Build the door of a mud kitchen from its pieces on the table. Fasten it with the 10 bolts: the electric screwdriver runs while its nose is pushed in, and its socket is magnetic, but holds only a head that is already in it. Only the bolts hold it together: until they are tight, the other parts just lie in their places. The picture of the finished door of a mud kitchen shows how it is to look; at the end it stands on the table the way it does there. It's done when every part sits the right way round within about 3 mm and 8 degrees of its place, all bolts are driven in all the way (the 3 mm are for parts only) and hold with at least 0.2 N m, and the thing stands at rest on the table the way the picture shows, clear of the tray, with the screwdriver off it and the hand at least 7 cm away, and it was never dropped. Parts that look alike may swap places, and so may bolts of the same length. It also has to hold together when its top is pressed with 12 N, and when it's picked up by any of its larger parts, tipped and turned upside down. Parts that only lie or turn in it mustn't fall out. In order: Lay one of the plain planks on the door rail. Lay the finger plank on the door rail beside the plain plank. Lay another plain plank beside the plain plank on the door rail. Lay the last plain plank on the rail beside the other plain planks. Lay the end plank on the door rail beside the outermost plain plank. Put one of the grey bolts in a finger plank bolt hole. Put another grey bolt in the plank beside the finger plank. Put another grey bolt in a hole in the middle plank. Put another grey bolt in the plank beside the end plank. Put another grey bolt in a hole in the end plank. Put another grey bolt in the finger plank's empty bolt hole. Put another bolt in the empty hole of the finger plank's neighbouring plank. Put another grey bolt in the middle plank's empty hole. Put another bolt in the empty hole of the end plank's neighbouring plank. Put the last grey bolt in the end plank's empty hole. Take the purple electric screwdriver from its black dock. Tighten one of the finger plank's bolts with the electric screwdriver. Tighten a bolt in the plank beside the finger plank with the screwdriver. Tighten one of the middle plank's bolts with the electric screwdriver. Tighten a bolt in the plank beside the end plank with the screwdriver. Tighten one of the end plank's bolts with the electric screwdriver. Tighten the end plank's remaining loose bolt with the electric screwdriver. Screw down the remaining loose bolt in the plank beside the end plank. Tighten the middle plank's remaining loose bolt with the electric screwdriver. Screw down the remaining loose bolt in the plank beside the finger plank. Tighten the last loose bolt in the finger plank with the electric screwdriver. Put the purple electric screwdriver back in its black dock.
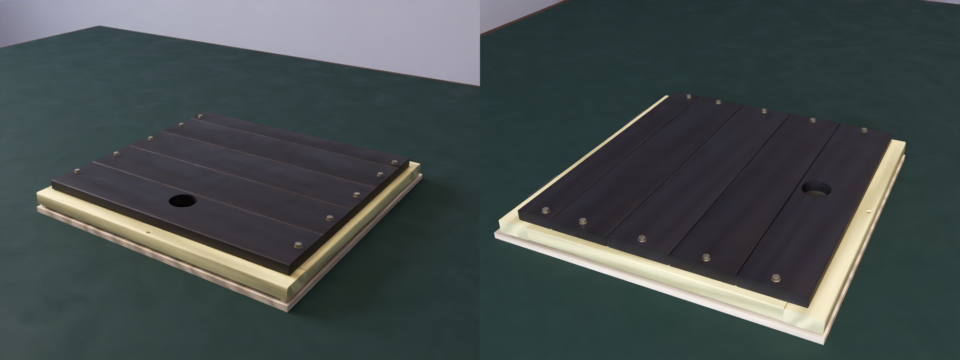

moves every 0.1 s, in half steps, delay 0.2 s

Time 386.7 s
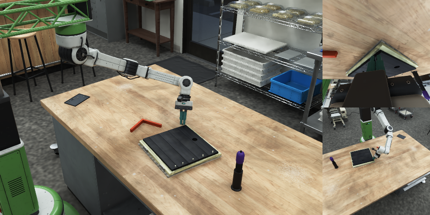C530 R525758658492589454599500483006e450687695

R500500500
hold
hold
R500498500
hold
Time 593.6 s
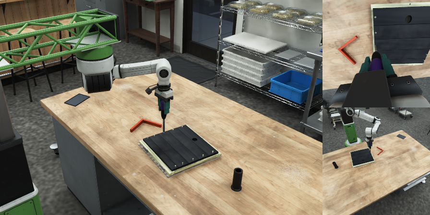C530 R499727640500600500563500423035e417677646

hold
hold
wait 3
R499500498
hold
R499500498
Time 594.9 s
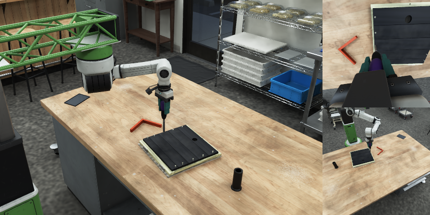C530 R499728640499600501563501423035e418677646

R499496503
R496496501
R496496500
hold
R499496496
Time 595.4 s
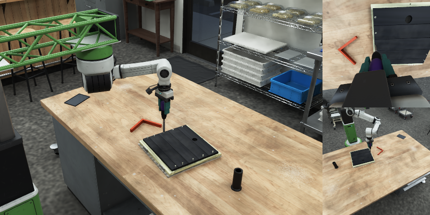C530 R499728641500600500563500423035e417677646

hold
R500496496
R503496497
R502498499
R499498503
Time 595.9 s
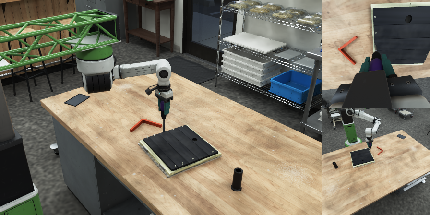C530 R499728640500600501563501423035e418677646

hold
hold
R500500500
hold
hold
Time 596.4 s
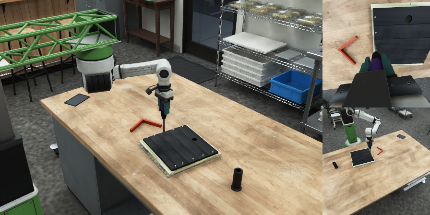C530 R499728640500600500563500423035e417677646

hold
hold
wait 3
R499504498
R500506500
R500510500
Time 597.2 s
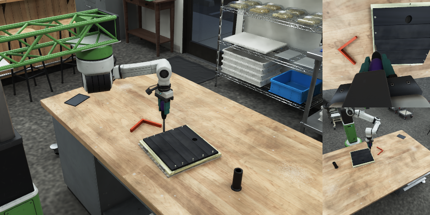C530 R499728640500600500563500423035e417677646

R500512500
R500512500
hold
hold
hold
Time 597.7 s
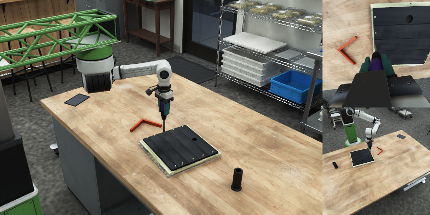C530 R499729640500600500563500423035e418678646

hold
hold
hold
R500508500
hold
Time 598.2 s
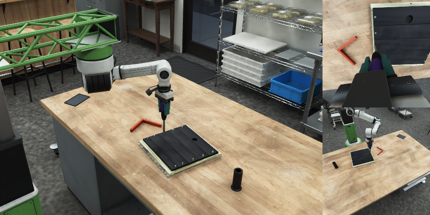C530 R499729640500600500563500423035e418678646

hold
R499508498
hold
hold
R500508500
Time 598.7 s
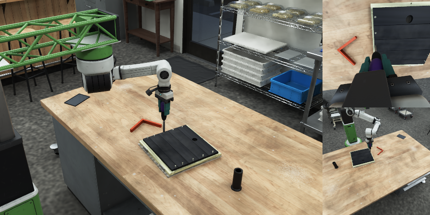C530 R499729640500600500563501423035e417678646

hold
hold
hold
R499508498
hold
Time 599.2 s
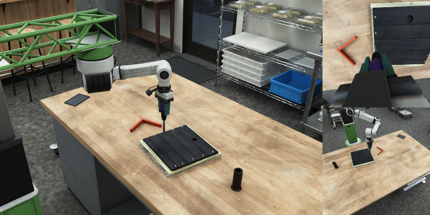C530 R499729640500600500563500423035e417678646

R500508500
hold
R500508500
hold
hold
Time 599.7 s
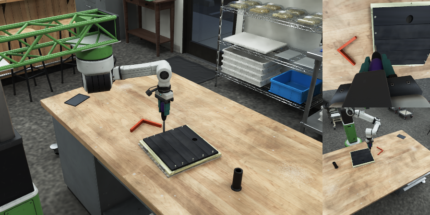C530 R499730640500600500563500423035e417678646

R500508500
hold
hold
R499508498
hold
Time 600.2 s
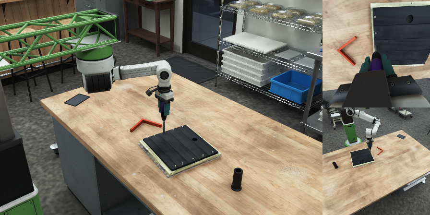C530 R499730640500600500563500423035e417678646

hold
R500508500
hold
R500508500
hold
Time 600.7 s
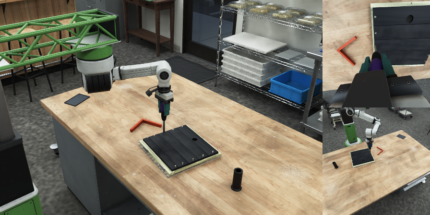C530 R499730640500600500563500423035e417678645

hold
R500508500
hold
R500508500
hold
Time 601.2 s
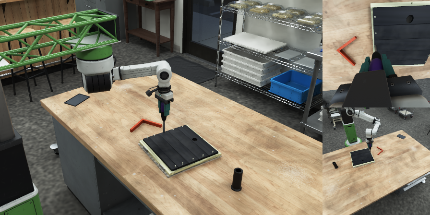C530 R499730641500600500563500423035e417678645

hold
hold
R500510500
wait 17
R502498499
R501482497
R493470494
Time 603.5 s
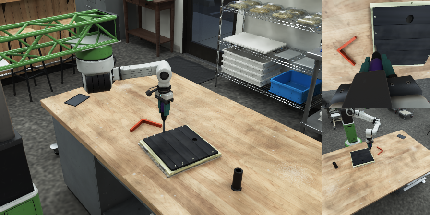C530 R499730641500600500563500423035e417678645

R483464489
R468472482e470488499
R455486472e456484495
R451496471e452474497
R457500476e459478498
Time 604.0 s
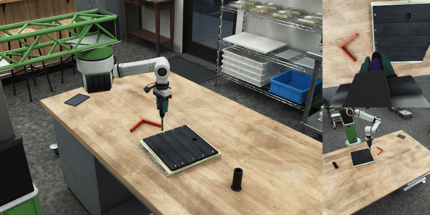C530 R495724638500600501563501423035e412675646

R470506483
R486510492
R495508498
hold
hold
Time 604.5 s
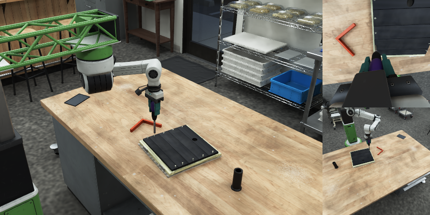C530 R487725633500600500563501423035e406673645

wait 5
R500500500
R500506500
R500508500
R499508498
R499504498499500498500
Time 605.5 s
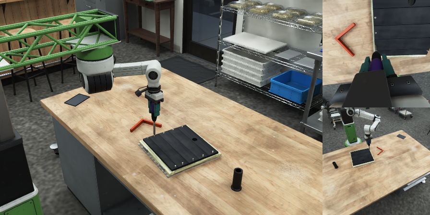C530 R487727633499600500563501423035e405674644

hold
hold
hold
hold
hold
hold
